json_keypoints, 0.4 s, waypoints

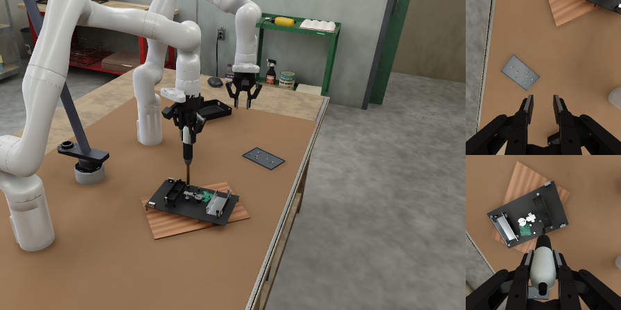R 364 42 234, 1 -3 -100, -93 35 -2, 31. L 451 329 252, 0 0 -100, -94 -34 0, 33. Camera 830 -972 829, -25 82 -51, 94 33 6
{"right": {"points": [362.7, 45.1, 354.3, 387.3, 32.8, 234.8, 340.0, 50.7, 234.0]}, "left": {"points": [450.8, 328.8, 371.6, 426.2, 320.5, 251.5, 476.0, 338.3, 251.7]}}

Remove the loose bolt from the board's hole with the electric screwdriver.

{"right": {"points": [361.6, 43.8, 354.4, 383.8, 44.0, 234.7, 343.5, 38.7, 234.2]}, "left": {"points": [451.0, 328.7, 371.5, 426.5, 320.3, 251.4, 476.2, 338.2, 251.6]}}
